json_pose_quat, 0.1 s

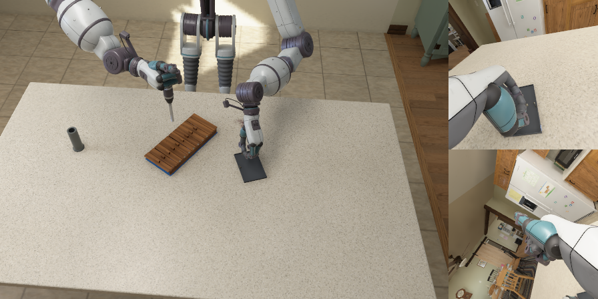R 707 28 511, -23 97 4, 97 23 -4, 0, tips 85 117 98, 32 44 79, 7 42 72. L 659 222 53, 13 -21 -97, -84 -55 1, 0, tips 24 -48 133, 28 -65 135, 9 -54 86. Base. Camera 1721 210 1376, -63 -4 -77, -8 100 1
{"right": {"position": [0.707, 0.028, 0.511], "rotation": [0.575, -0.439, -0.533, -0.438], "gripper": 0.000, "thumb": [0.085, 0.117, 0.098], "index": [0.032, 0.044, 0.079], "middle": [0.007, 0.042, 0.072]}, "left": {"position": [0.659, 0.222, 0.053], "rotation": [0.064, 0.873, -0.472, 0.108], "gripper": 0.000, "thumb": [0.024, -0.048, 0.133], "index": [0.028, -0.065, 0.135], "middle": [0.009, -0.054, 0.086]}, "base": [0.000, 0.000, 0.000]}

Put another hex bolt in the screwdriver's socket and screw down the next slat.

{"right": {"position": [0.706, 0.028, 0.511], "rotation": [0.573, -0.441, -0.536, -0.436], "thumb": [0.083, 0.118, 0.098], "index": [0.032, 0.046, 0.076], "middle": [0.007, 0.047, 0.069]}, "left": {"position": [0.664, 0.204, 0.070], "rotation": [0.111, 0.857, -0.479, 0.154], "thumb": [0.024, -0.049, 0.132], "index": [0.028, -0.063, 0.134]}}
